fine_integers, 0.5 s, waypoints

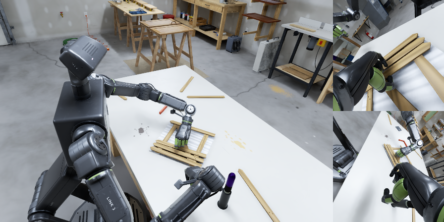R 401 -283 174, 0 1 -100, -1 100 1, 25, tips 16 19 107, 17 75 108, 7 44 74, -10 40 66, -21 39 60. L 470 90 24, -6 -16 -99, 60 79 -16, 18, tips 17 -24 107, 17 -70 107, 6 -43 73, -10 -40 65, -21 -39 59. Base. Camera 158 -773 942, 20 78 -59, 97 -23 4
40095,-28269,17353,140,-31414,-109,2545,1593,1871,10651,1651,7458,10760,667,4375,7376,-958,4034,6613,-2115,3871,5981,46966,8988,2356,-9892,-29676,2677,1788,1685,-2357,10653,1696,-6958,10720,624,-4333,7316,-1004,-4014,6491,-2143,-3902,5869,0,0,0

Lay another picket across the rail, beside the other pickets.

39834,-28692,17170,72,-31352,183,1978,1643,2327,10552,1702,6948,10610,667,4375,7176,-958,4034,6413,-2115,3871,5781,47020,8956,3114,-9901,-29671,2683,1878,1641,-2160,10653,1622,-7209,10715,626,-4342,7324,-1006,-4014,6493,-2142,-3902,5870,1,-2,-1
